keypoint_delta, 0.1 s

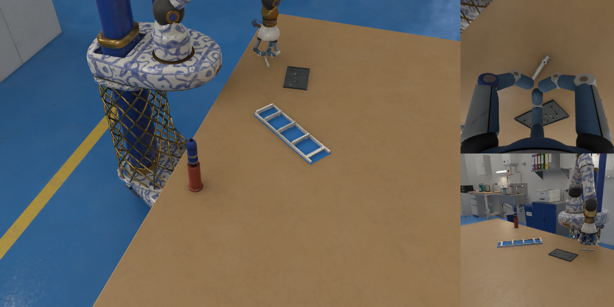R 149 1022 1612, 0 100 0, 99 0 17, 8, tips 0 -15 126, 9 5 123, -9 5 123. Base. Camera 1056, -1 71 71, 100 1 0

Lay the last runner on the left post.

R504508500480501496520501503t500491506i511507510m489506510 B500500500
